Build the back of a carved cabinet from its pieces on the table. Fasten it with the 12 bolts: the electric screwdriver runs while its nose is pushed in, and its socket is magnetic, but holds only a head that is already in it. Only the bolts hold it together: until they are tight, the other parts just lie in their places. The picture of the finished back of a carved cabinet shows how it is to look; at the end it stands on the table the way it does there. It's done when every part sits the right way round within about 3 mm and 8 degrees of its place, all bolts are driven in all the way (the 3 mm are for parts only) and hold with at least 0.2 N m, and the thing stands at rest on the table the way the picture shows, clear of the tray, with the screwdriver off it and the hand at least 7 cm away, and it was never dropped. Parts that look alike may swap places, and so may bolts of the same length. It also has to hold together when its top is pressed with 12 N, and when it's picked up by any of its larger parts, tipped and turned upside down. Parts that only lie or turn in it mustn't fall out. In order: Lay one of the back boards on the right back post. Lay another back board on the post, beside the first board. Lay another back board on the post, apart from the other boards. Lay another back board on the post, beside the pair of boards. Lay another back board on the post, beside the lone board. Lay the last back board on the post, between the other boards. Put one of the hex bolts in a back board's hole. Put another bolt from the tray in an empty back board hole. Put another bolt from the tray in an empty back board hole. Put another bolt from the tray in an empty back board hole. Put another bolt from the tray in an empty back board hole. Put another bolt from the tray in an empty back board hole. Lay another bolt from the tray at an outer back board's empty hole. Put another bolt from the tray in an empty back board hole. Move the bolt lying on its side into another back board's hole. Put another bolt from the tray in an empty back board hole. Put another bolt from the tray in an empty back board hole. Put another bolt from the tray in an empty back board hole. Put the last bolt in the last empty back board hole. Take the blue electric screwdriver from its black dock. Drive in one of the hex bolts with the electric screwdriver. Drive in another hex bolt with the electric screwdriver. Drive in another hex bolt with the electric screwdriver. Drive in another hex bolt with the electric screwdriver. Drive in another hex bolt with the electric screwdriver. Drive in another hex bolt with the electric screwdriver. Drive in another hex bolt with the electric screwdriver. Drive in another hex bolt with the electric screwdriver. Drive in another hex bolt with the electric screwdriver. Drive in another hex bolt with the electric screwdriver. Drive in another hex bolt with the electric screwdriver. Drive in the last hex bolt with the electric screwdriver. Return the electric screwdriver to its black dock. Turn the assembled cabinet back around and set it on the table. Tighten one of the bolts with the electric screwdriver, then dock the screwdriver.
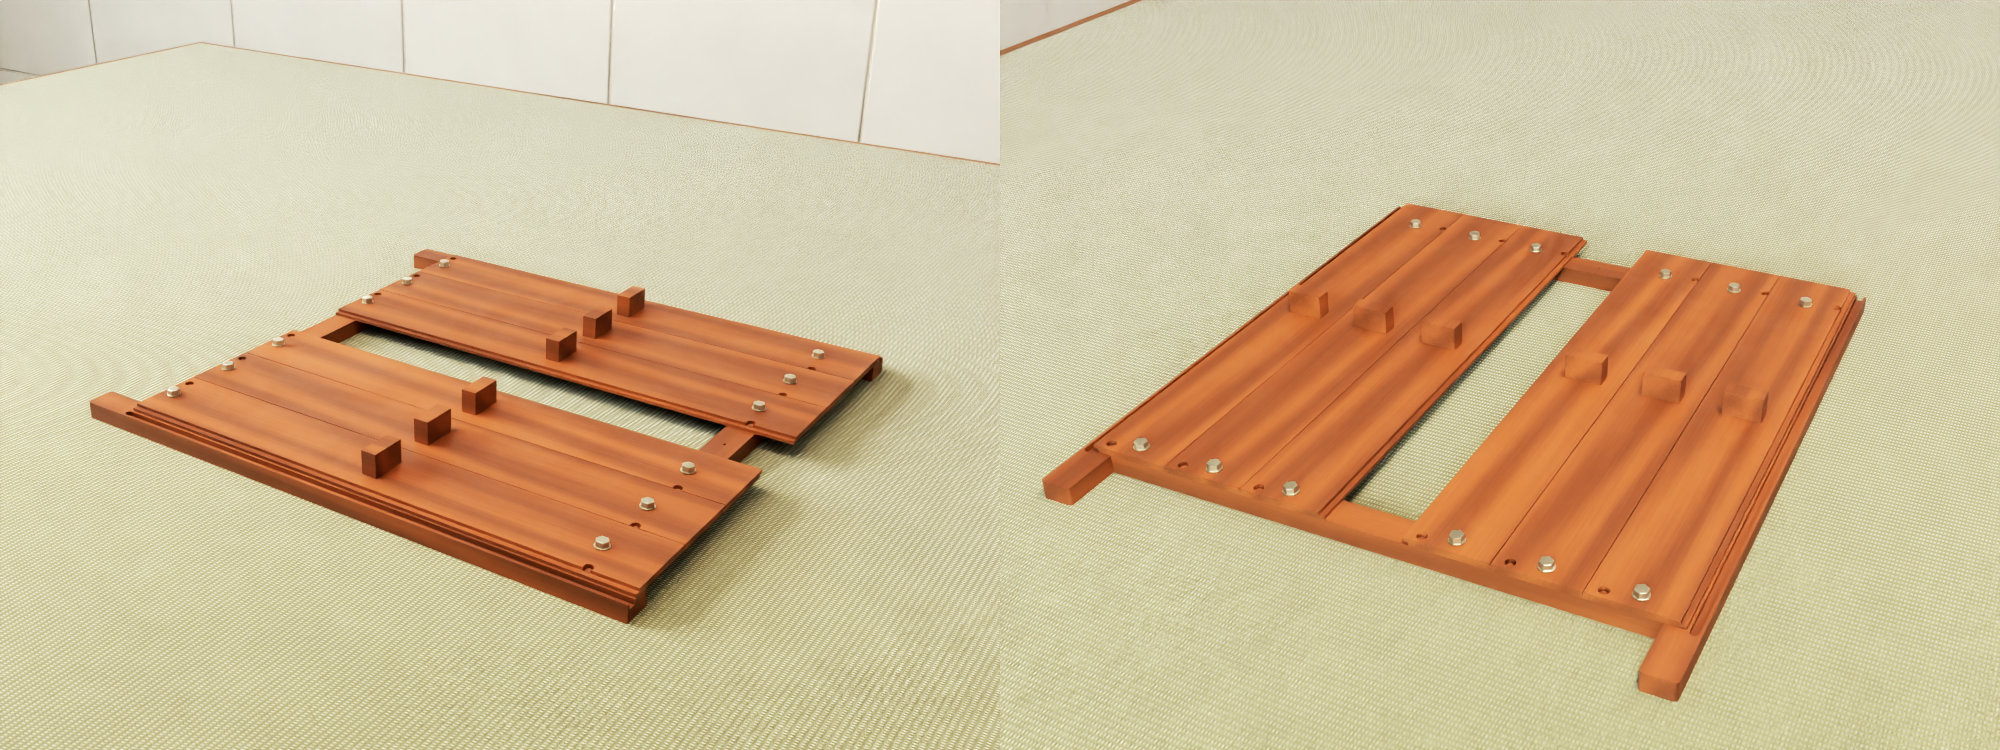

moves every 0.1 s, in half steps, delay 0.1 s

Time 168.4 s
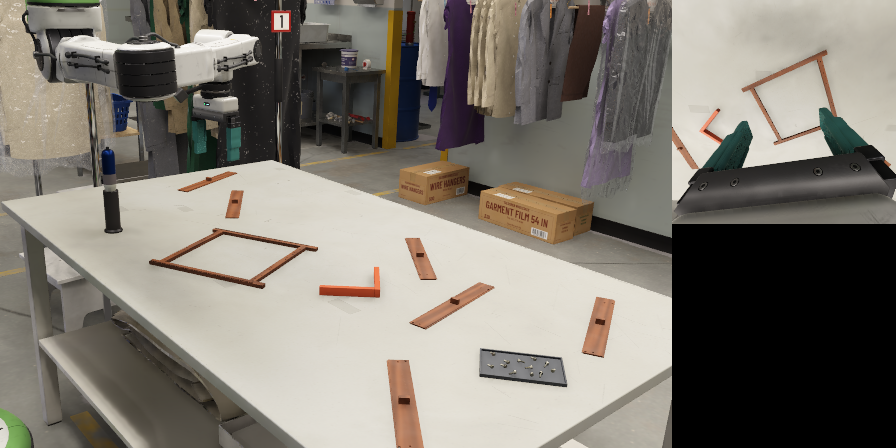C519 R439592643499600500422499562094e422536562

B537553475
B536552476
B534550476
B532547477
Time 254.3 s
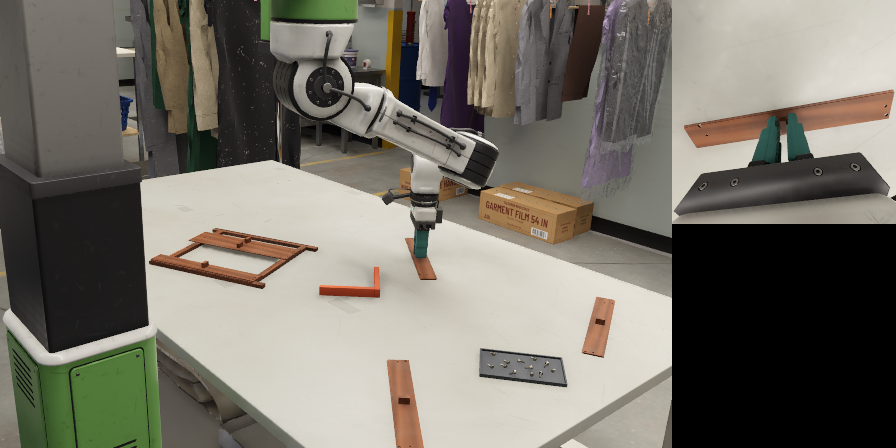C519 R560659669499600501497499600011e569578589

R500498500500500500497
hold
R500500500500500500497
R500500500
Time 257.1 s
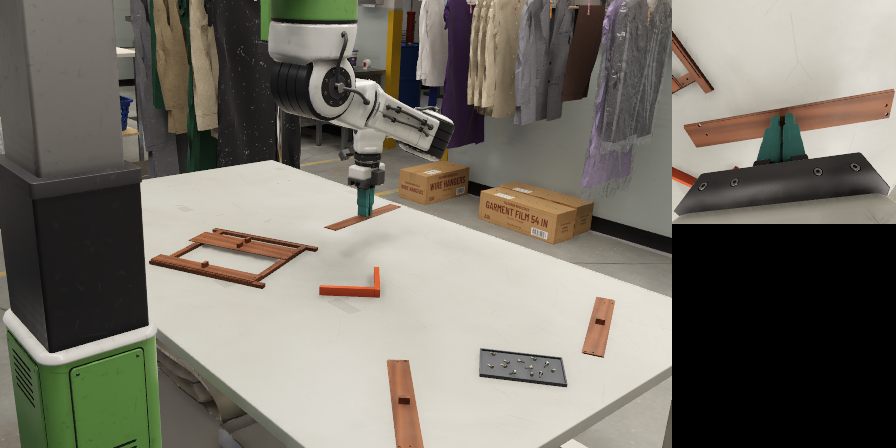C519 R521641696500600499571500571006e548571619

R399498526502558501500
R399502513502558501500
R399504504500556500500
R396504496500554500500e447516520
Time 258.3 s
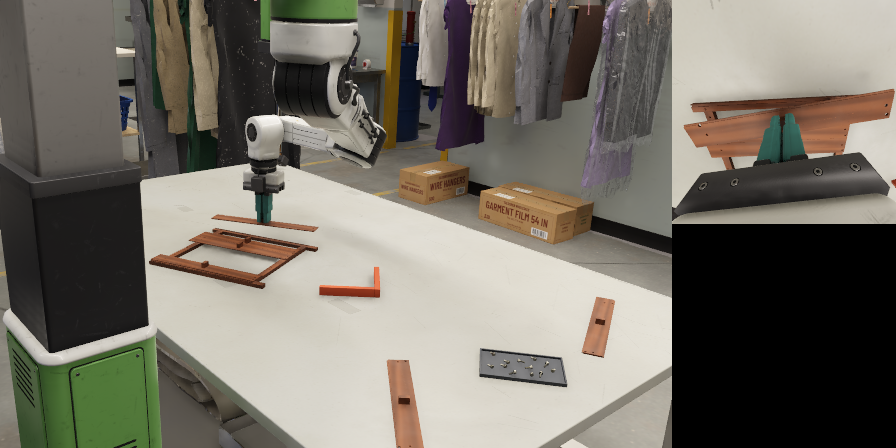C519 R458647688500600499593499464006e516581631

R470516484500516500500e482518495
R486510493
hold
R500498500
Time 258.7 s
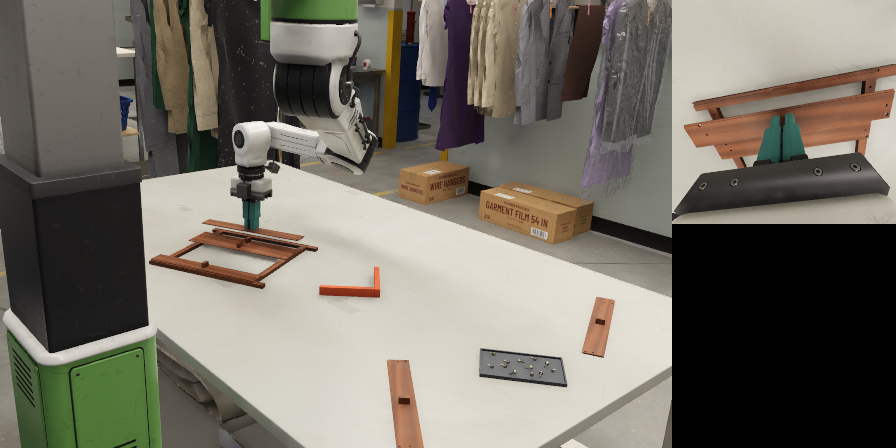C519 R454649686500600499591499458006e514583630

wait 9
R500500500
R501502503
R502508505
R504512509500502500500
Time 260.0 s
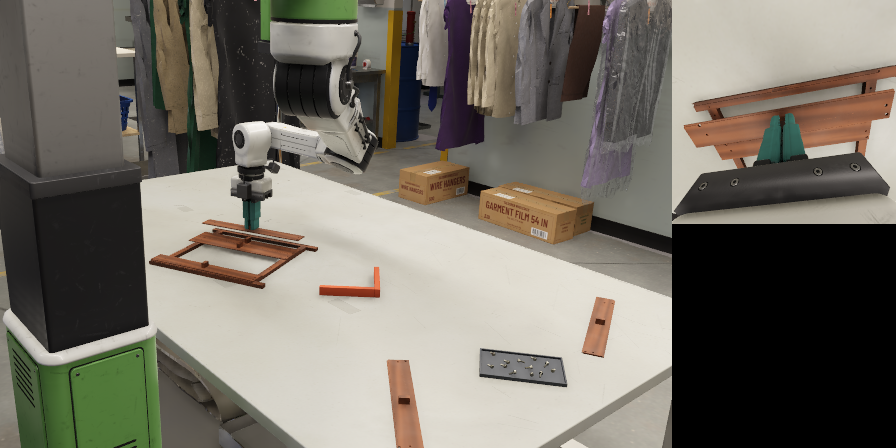C519 R454650686500600499591499458006e513583630

R506516510
R508518511
R508516511502500501500
R504512509
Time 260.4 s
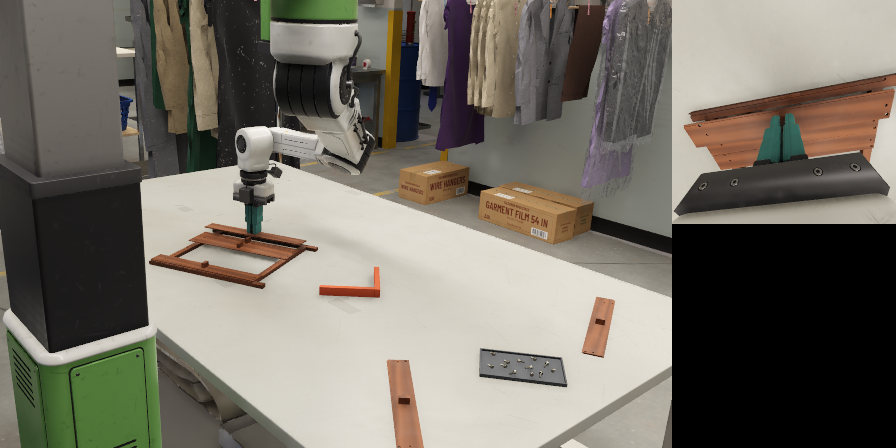C519 R455654688500600499590499457006e512583630

R503508504
R500506500
R500506500
R500504500
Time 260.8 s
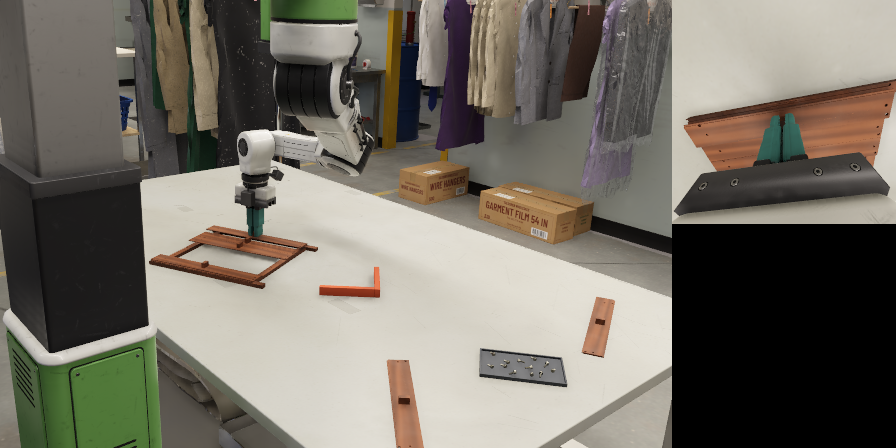C519 R456655689500600500590500457006e512584630

R500504500
hold
R500502500
R500502500
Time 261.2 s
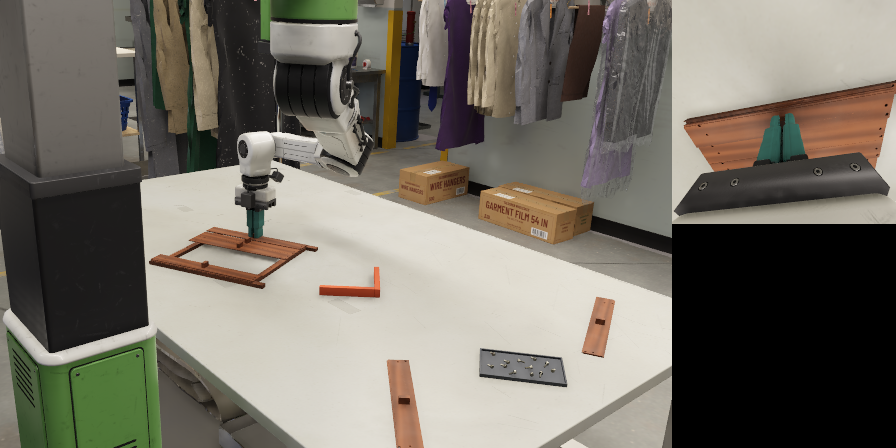C519 R456656689500600500590500457006e511584630

hold
R499502497
hold
R501502498
hold
R500502500
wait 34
R500502500500500500512
hold
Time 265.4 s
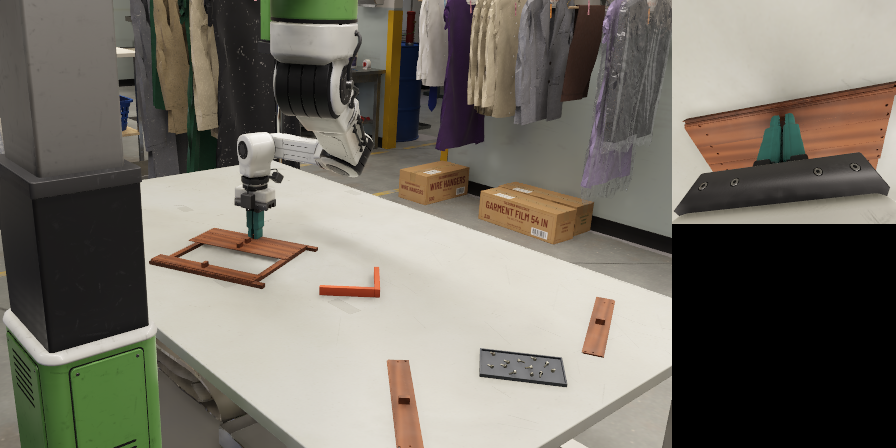C519 R456657689500600500590500457006e511584630

hold
hold
hold
hold
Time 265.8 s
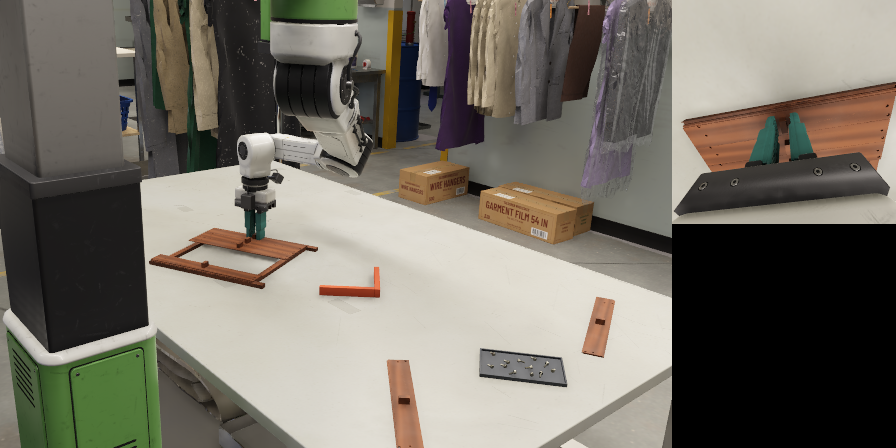C519 R456657689500600500590500457018e511585630

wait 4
R500496500
R500492500
R504484497
R507474495500498500500
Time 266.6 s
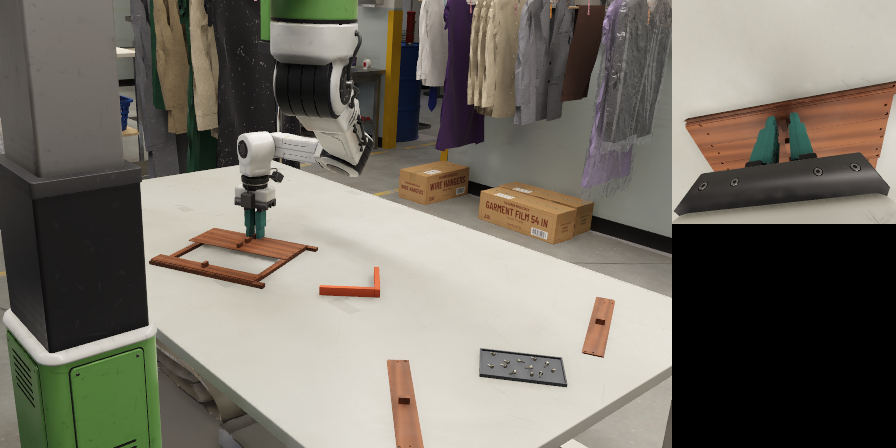C519 R456655689500600500590500457018e512584630

R521468486500494500500
R542466476500490500500
R563468465497486501511
R580474454497482501500
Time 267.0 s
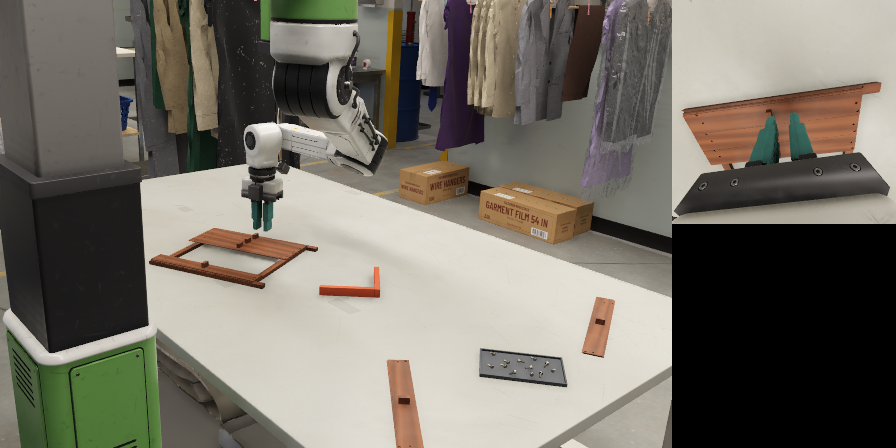C519 R462649686500600500593500462018e519583628

R588480447500478500500
R589484445500478500500e586512443
R589488445498478499500
R593492442498478499500
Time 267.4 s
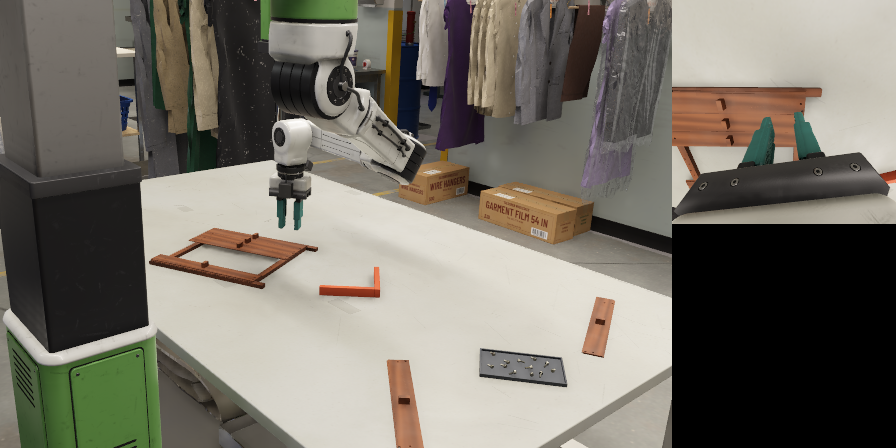C519 R483645673500600500598500479029e543585615

R595494443498476499500
R593494447498476499500
R590494448498478499500
R591496446498478499500
